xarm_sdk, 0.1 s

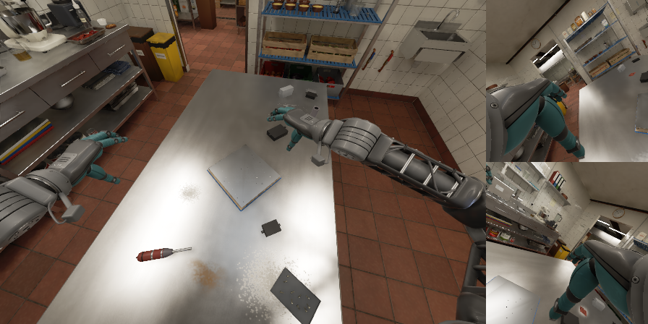R 557 -243 1107, 45 17 -88, 82 30 48, 96, tips 15 -12 123, 21 106 124, 4 106 126, -13 106 122. L 569 240 1128, 47 -17 -87, -80 32 -50, 96, tips 15 12 123, 22 -106 124, 4 -106 125, -12 -107 122. Base. Head -16 56. Camera 228 -20 1497, 54 -16 -83, -28 -96 0
right.set_servo_cartesian([556.5, -243.2, 1106.7, 151.4, -0.3, 110.2])
right.set_gripper_position(850)
right.move_thumb(15.0, -12.2, 123.0)
right.move_index(21.2, 105.6, 124.2)
right.move_middle(4.1, 105.8, 125.5)
right.move_ring(-12.6, 106.5, 121.6)
left.set_servo_cartesian([569.5, 240.0, 1128.4, -149.9, 0.6, -111.3])
left.set_gripper_position(850)
left.move_thumb(15.0, 12.2, 123.0)
left.move_index(21.6, -105.6, 124.1)
left.move_middle(4.1, -105.8, 125.3)
left.move_ring(-12.3, -106.7, 122.0)
base.move(0.0, 0.0, 0.0)
head.move(-16.2, 56.1)

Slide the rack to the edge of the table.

right.set_servo_cartesian([557.1, -241.3, 1105.7, 151.4, -0.2, 110.2])
right.move_thumb(14.9, -12.3, 123.2)
right.move_index(20.5, 106.2, 123.9)
right.move_middle(4.3, 105.2, 125.6)
right.move_ring(-12.4, 106.3, 121.7)
left.set_gripper_position(847)
left.move_thumb(15.1, 12.3, 123.3)
left.move_index(21.5, -105.1, 124.5)
left.move_middle(4.1, -105.6, 125.3)
base.move(-0.1, -0.1, 0.0)
